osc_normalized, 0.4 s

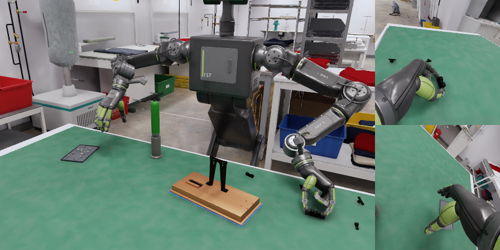R 410 -309 137, 0 0 -100, 100 0 0, 96, tips 15 -12 123, 21 106 124, 4 106 125, -13 107 122, -28 104 102. L 445 465 23, 74 -1 -67, 0 -100 1, 21, tips 15 -22 125, 15 -73 125, 6 -45 63, -10 -43 56, -22 -41 51. Base. Camera 1268 457 562, -83 -43 -36, -46 89 1

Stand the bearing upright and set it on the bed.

[0.000, 0.000, 0.000, 0.000, 0.000, 0.000, -1.00, 0.000, 0.000, 0.000, 0.000, 0.000, 0.000, 0.000, 0.000, 0.000, 0.000, 0.000, 0.000, 0.000, 0.000, 0.000, 0.003, -0.002, -0.041, 0.000, 0.000, 0.000, 0.86, 0.000, 0.000, 0.000, 0.000, 0.000, 0.000, 0.000, 0.000, 0.000, 0.000, 0.000, 0.000, 0.000, 0.000, 0.000, 0.000, 0.000, 0.000]
